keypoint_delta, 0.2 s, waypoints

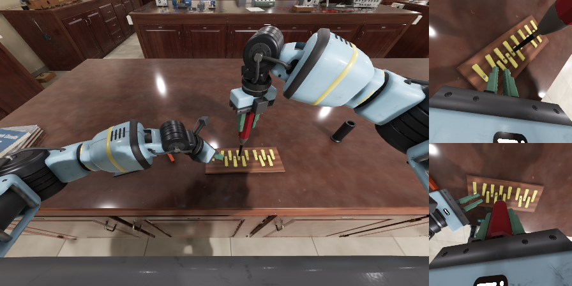R 100 315 337, 0 100 0, 93 0 37, 33. L 15 452 319, 60 76 25, 59 -21 -78, 12. Base. Head 0 50. Camera 509, 0 77 64, 100 0 0

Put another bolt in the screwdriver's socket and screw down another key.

R500499500531500512469500487 L479494505491506501480515487
